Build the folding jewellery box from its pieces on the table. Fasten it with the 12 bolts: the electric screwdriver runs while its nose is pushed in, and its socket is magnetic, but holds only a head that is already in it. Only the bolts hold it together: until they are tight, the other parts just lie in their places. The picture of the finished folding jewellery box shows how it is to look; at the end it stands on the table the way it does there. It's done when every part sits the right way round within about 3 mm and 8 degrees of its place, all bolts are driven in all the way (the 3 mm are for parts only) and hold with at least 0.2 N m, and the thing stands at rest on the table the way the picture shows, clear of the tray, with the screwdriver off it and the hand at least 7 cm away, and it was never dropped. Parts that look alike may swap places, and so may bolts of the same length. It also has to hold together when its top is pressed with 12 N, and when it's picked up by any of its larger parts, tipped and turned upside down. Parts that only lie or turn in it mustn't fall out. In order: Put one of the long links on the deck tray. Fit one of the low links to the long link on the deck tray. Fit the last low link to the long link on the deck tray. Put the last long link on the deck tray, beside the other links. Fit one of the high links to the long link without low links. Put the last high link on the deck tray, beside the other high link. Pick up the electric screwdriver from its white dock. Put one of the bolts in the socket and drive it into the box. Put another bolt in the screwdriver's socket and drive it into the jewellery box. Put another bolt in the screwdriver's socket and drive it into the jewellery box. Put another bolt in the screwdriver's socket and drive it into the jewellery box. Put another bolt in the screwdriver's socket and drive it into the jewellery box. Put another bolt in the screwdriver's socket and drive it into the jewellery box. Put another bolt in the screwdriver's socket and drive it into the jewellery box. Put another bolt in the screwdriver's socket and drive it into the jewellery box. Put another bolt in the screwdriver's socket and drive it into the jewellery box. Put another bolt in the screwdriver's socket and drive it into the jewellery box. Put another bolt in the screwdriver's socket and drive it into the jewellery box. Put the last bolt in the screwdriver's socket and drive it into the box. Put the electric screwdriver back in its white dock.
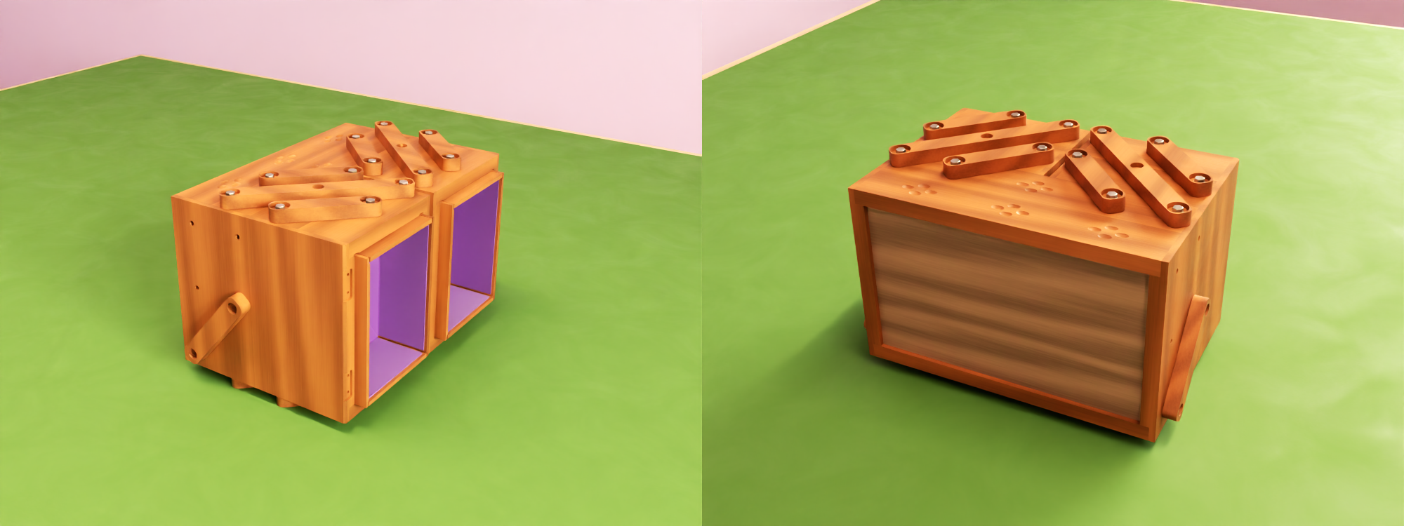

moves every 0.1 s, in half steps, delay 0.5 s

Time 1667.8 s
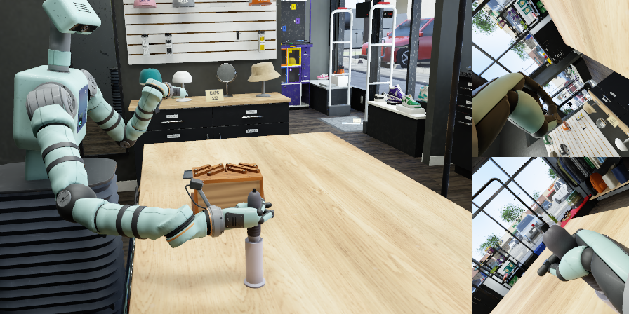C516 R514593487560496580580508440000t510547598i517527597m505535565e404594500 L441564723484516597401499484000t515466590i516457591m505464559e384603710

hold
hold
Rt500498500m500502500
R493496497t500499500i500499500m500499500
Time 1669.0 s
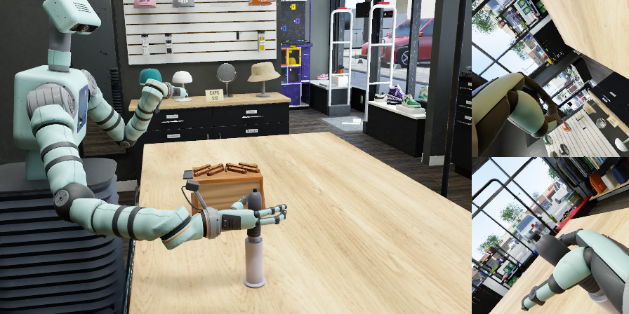C516 R511593482560496580580508440081t513490604i520588605m506588605e402593498 L441564723484516597401499484000t515466590i516457591m505464559e384603710

R471464468t500491498i500506498m500504499
R479454479
R488458488
R493470495
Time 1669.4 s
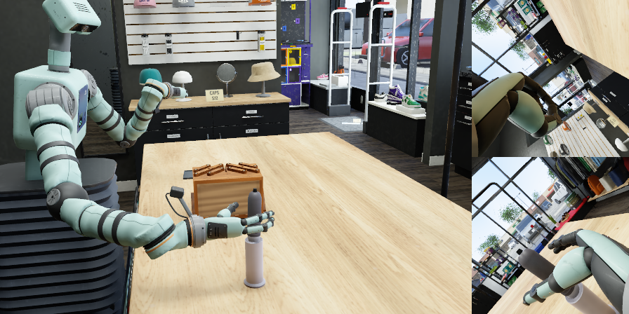C516 R504593473560496580580508440069t513499606i520580607m506582605e400591495 L441564723484516597401499484000t515466590i516457591m505464559e384603710

hold
hold
R498496502
hold
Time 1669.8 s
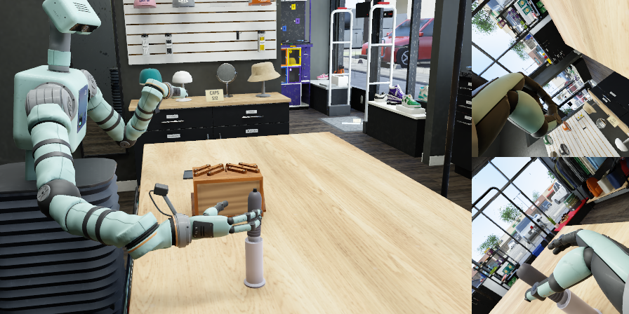C516 R498586466560496580580508440074t513496605i520583605m506583605e397588491 L441564723484516597401499484000t515466590i516457591m505464559e384603710

hold
hold
hold
hold
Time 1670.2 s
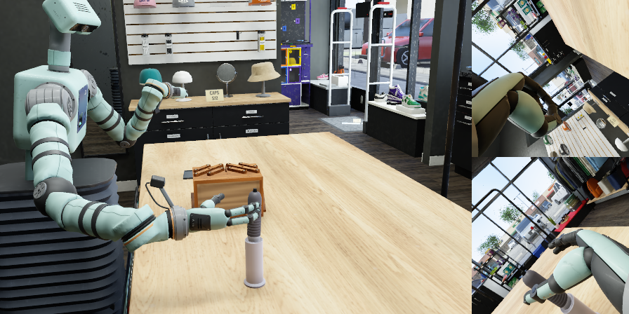C516 R498584466560496580580508440076t513495605i520584605m506583605e396587491 L441564723484516597401499484000t515466590i516457591m505464559e384603710

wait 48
Lt500501501i500499500
Lt499509502i499490501m500500502
Lt499517502i498482500
Lt499519501i498482500
Lt499514499i498486499m500500502
Lt499508499
hold
Lt500501500i500499500
hold
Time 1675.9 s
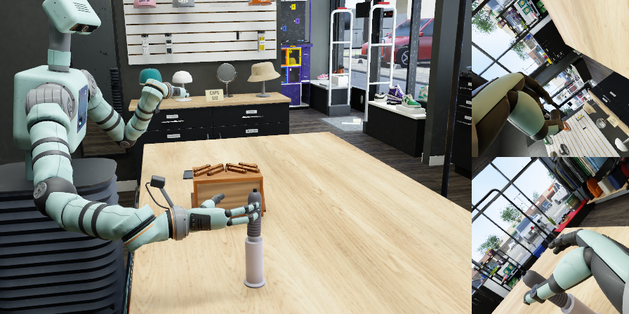C516 R498584466560496580580508440076t513495605i520584605m506583605e396587491 L441564723484516597401499484014t514480592i514442592m505464560e384603710

hold
hold
hold
hold
